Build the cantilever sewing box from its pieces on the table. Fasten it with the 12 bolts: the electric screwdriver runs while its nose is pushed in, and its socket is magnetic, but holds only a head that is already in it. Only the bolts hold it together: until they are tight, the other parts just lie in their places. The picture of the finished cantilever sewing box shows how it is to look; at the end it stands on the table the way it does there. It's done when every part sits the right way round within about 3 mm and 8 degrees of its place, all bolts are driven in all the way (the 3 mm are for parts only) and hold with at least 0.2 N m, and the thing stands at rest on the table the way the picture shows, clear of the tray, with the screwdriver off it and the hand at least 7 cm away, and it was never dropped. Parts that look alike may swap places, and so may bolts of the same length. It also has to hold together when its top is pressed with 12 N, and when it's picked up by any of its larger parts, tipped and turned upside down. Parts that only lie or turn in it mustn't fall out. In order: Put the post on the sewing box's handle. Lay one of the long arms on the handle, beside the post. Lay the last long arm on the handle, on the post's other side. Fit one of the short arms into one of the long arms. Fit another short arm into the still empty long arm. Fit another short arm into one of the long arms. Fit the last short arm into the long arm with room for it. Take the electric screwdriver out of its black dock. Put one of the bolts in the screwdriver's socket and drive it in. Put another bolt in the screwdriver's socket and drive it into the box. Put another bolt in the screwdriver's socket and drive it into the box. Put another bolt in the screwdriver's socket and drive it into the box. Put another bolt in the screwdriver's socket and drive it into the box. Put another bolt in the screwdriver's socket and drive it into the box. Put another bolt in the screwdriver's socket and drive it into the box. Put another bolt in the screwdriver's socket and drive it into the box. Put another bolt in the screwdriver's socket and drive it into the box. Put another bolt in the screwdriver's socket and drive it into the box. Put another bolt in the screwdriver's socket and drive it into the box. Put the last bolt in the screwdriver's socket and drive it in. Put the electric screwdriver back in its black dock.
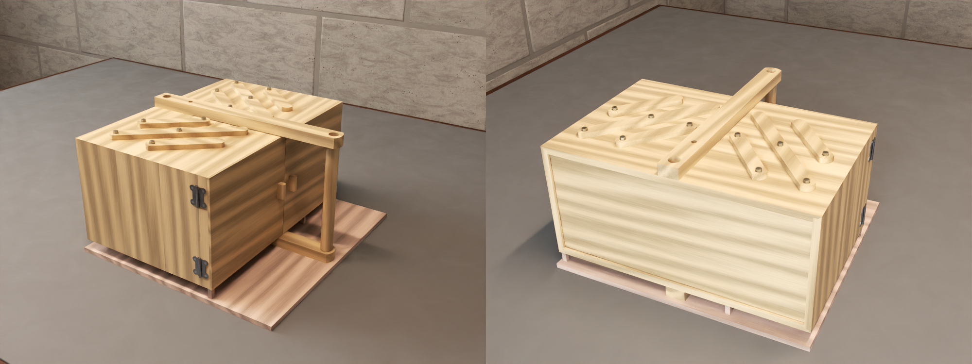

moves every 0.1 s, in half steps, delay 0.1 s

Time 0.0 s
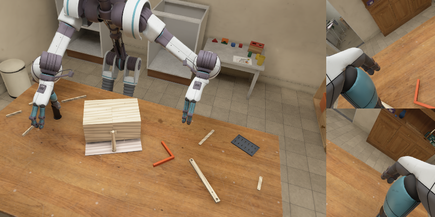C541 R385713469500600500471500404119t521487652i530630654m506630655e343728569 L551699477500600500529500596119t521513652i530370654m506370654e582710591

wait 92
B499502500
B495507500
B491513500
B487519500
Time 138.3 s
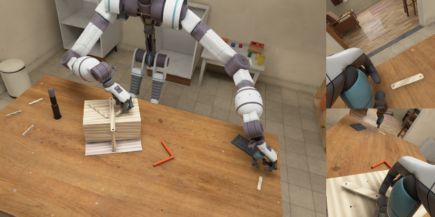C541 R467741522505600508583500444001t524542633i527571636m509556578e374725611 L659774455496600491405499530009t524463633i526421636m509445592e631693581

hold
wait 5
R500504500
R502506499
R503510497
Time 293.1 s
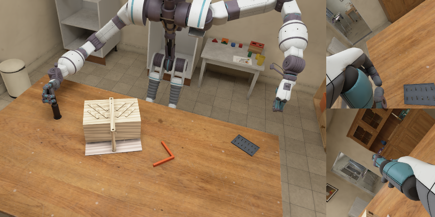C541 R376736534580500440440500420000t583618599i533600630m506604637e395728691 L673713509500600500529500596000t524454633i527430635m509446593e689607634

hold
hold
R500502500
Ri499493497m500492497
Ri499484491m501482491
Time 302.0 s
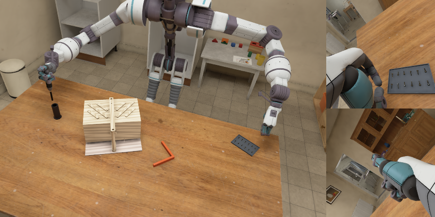C541 R376707533580500440440500420000t585617598i532561592m507554584e385716695 L672762509500600500529500596000t524454633i527430635m509446593e692669639

hold
L501502502
hold
hold
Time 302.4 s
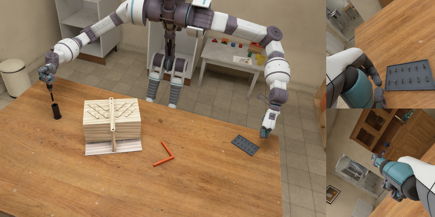C541 R376708534580500440440500420000t585617598i532561592m507554584e385716695 L672765509500600500529500596000t524454633i527430635m509446593e692670638

hold
hold
hold
hold
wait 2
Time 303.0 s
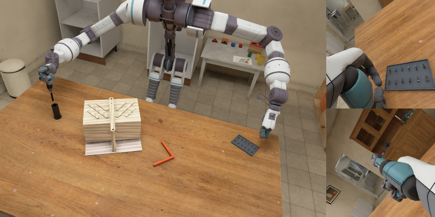C541 R376708534580500440440500420000t585617598i532561592m507554584e385716695 L672765509500600500529500596000t524454633i527430635m509446593e692670638

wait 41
L502498499
L503492495499500498500e499502498
Re496494501 L503482489500502494500
L506464477501502489500
L509452468502502485500
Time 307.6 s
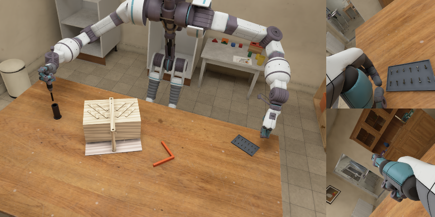C541 R376707533580500440440500420000t585617598i532561592m507554584e385716695 L672763508502600500529500596000t524454633i527430635m509446593e692670638

L505436455502504480500e507476462
Re498496501 L499434450504504478500
Re500496500 L486432441502506479500e504476444
Re499492498 L469430434500506479500
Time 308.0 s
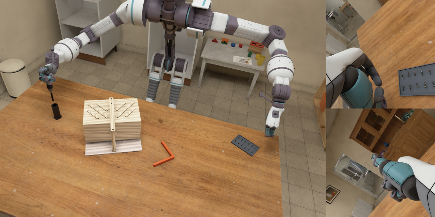C541 R376709534580500440440501420000t585617598i532561592m507554584e385716695 L674752500514599502531494595000t524454633i527430635m509446593e693665631

L452452437502506480500
L436458434500508485500
L427470439498508488500
L422482444497506490500
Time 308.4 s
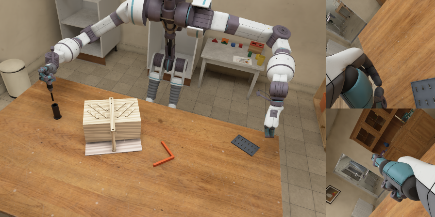C541 R376708534580500440440500420000t585617598i532561592m507554584e385716695 L666740486527596501535490593000t524454633i527430635m509446593e694658616

L416492451498506494500
L413498454498506499500
L408508459
L404516467496504501500
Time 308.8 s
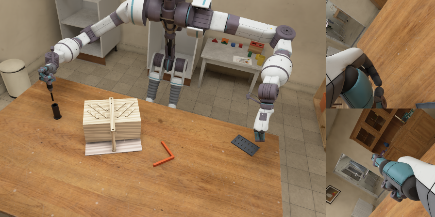C541 R376708534580500440440500420000t585617598i532561592m507554584e385716695 L649738475531595498538489592000t524454633i527430635m509446593e691651599

L402520474497502503500
L406524479496500507500
L405528485497498509500e475492439
Re496496501 L405534491497498511500
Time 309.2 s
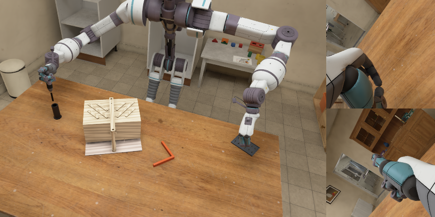C541 R376708533580500440440500420000t585617598i532561592m507554584e385716695 L629742469529596496539492592000t524454633i527430635m509446593e686646583

L403538498496494514500e473504446
L407536503495490516500
L419552516498484520500
L432550519496480522500
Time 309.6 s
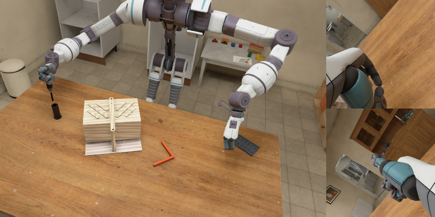C541 R376708533580500440440500420000t585617598i532561592m507554584e385716695 L609750469521598495535497593000t524454633i527430635m509446593e680647571

L452554529495472525500
L473556535496466526500
L503552543495460525500
L529548548496456522500
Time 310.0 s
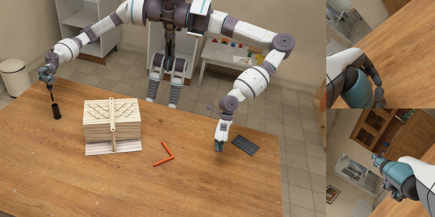C541 R376708533580500440440500420000t585617598i532561592m507554584e385716695 L597760474505600495517504598000t524454633i527430635m509446593e678650566

L556544552497454518500
L574540551496456514500
L583532552497460509500
L589524552498462507500
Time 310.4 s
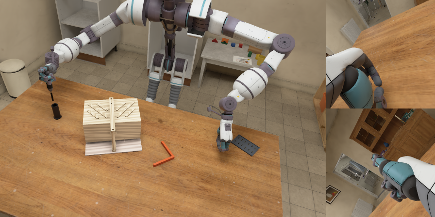C541 R376708534580500440440500420000t585617598i532561592m507554584e385716695 L607769483494600492485507599000t524454633i527430635m509446593e682653574

L592516549499464502500
L592514549498468501500
L591512552498470499500
L589512552498472499500
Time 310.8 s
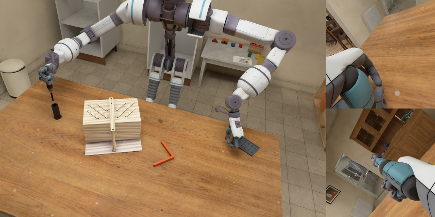C541 R376708534580500440440500420000t585617598i532561592m507554584e385716695 L625773494493599489460508591000t524454633i527430635m509446593e687651585

L586512549499474496500
L578510543499476496500
L563510535499478498500
L546512526499484498500e506500521
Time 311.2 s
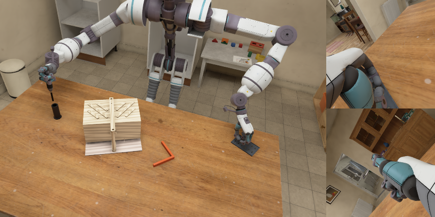C541 R376708534580500440440500420000t585617598i532561592m507554584e385716695 L643776504497599486444510582000t524454633i527430635m509446593e690648595

Re496494501 L527512515499490498500
L515510508e501504502
Re499492498 L504500499
Le500506500
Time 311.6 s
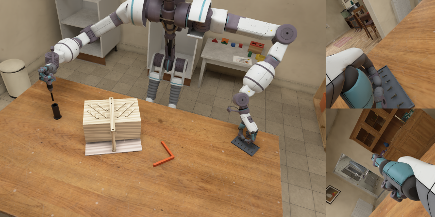C541 R376707533580500440440499420000t585617598i532561592m507554584e385716695 L650777507498599484437511577000t524454633i527430635m509446593e691647597

Re500494500
hold
hold
hold
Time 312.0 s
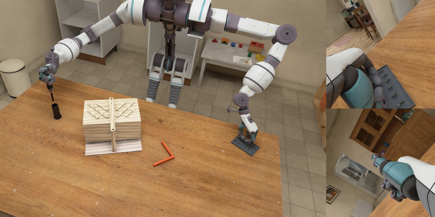C541 R376707533580499440440500420000t585617598i532561592m507554584e385716695 L650777507498599485437511577000t524454633i527430635m509446593e691647597

hold
hold
hold
hold
hold
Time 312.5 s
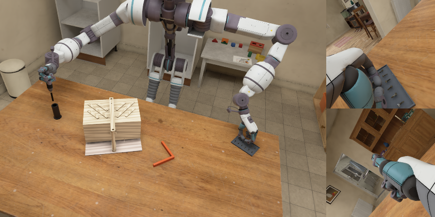C541 R376708534580500440440500420000t585617598i532561592m507554584e385716695 L650778508499599485437511577000t524454633i527430635m509446593e691648596

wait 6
L500502500
L499504496502502501500
L497510490503506503500
L496514487506510505500
L493520485506512505500
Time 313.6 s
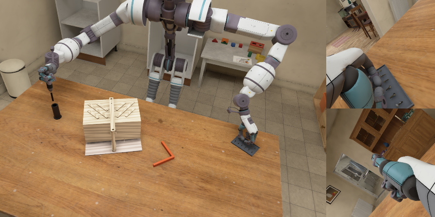C541 R376708534580500440440500420000t585617598i532561592m507554584e385716695 L649779506497599487439508579000t524454633i527430635m509446593e691648596

L493520485506512505500
L494522487505510503500
L498518492502506501500
L501514496501502502500
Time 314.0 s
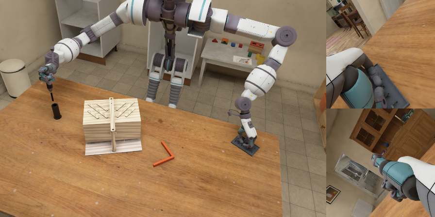C541 R376708533580500440440500420000t585617598i532561592m507554584e385716695 L648784504494599491445504584000t524454633i527430635m509446593e690649593

L502508499
L500506500
hold
hold
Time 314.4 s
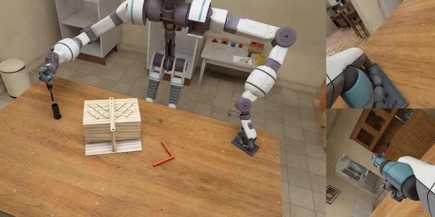C541 R376708534580500440440500420000t585617598i532561592m507554584e385716695 L648785503493599491446503584000t524453632i527430635m509446593e689650591

Li500500501
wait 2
Lt500502502
hold
Lt500498501i500503500
Lt500496500i500505500
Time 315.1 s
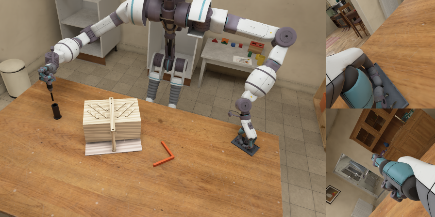C541 R376708534580500440440500420000t585617598i532561592m507554584e385716695 L648785503493599491446504584000t524453633i527430635m509446593e689650592

hold
Lt500501500i500500501
Lt500499499i500501499m500500499
Lt501498499i501502499m500501496
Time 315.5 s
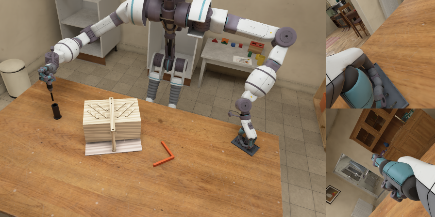C541 R376708534580500440440500420000t585617598i532561592m507554584e385716695 L648785503493599491446504584000t524450633i528434635m509446593e689650592

L500504500
L500500500i500502499m500500496
L500494500m500500496
L500488500m500500496
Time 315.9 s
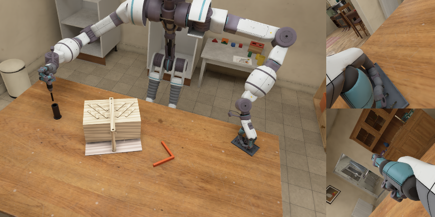C541 R376708534580500440440500420000t585617598i532561592m507554584e385716695 L648785503493599491446504584000t524450632i528434635m509446589e689650592

L499482498m500500496
L500480500m500500497
L502482499m500499497
L502490501
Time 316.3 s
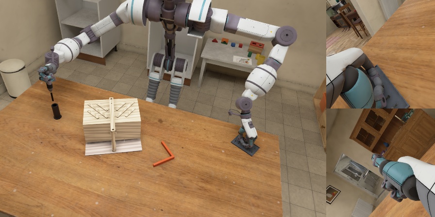C541 R376708534580500440440500420000t585617598i532561592m507554584e385716695 L648782503493599491446503584000t524450632i528434635m509446584e690648594

hold
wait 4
L500500500
hold
hold
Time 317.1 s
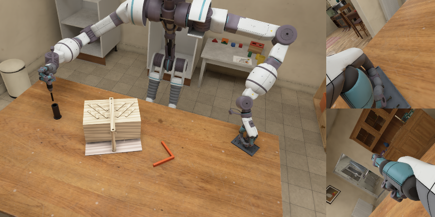C541 R376708533580500440440500420000t585617598i532561592m507554584e385716695 L648781503493599491446503584000t524450632i528434635m509445582e690648595

hold
hold
hold
hold
Lt500498499
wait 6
Re508512498
Re522532491
Re533544484
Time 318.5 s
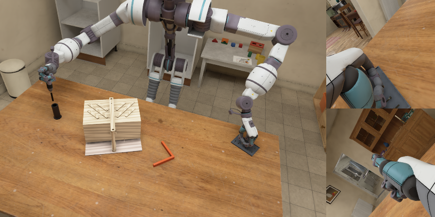C541 R376708534580500440440500420000t585617598i532561592m507554584e386717695 L648781503493599491446503584000t524450632i528434635m509445582e690648595

Re538548480
Re541550477
Re544552472
Rm500501495e547552469
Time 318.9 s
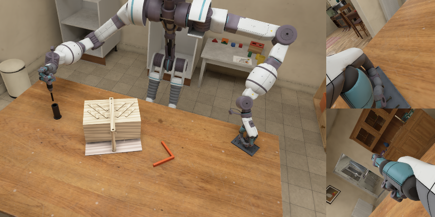C541 R376708534580500440440500420000t585617598i532561592m507554584e394728691 L648781503493599491446503584000t524450632i528434635m509445582e690648595

Re548552464 Le502506506
Re550550459
Re546544459
Rm500501495
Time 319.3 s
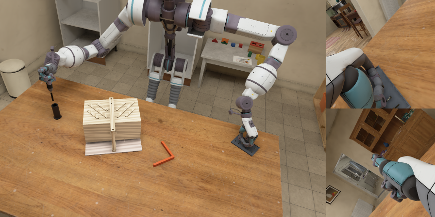C541 R376708534580500440440500420000t585617598i532561592m507553583e404739683 L648781503493599491446504584000t524450632i528434635m509445582e690649595

hold
hold
hold
Ri500499496
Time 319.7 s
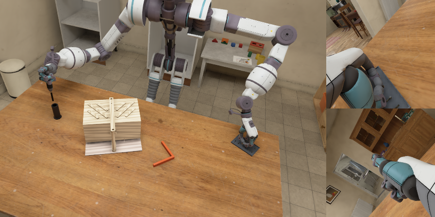C541 R376708533580500440440500420000t585617598i532561592m507553583e408742680 L648781503493599491446503584000t524450632i528434635m509445582e690649595

hold
L500500500
L495498497500502500500
L485496492
L468492478500504500500
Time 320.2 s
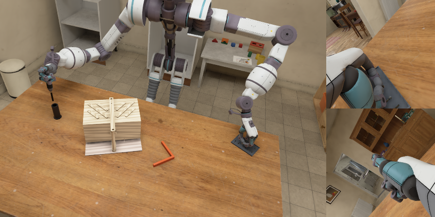C541 R376708533580500440440500420000t585617598i532560592m507553583e408742680 L648780503493599491446503584000t524450632i528434635m509445582e690649595

L452488465499506502500
L435484453499510502500
L423480446499512502500
L415478442499512502500
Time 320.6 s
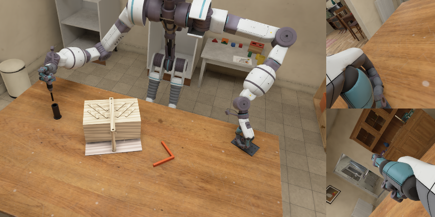C541 R376708533580500440440500420000t585617598i532560592m507553583e407742680 L639778497491599491450503586000t524450632i528434635m509445582e688650589

L413478441497512503500
L413478443497512505500
L413478443497512505500e471506440
R504494499 L413476447497512505500
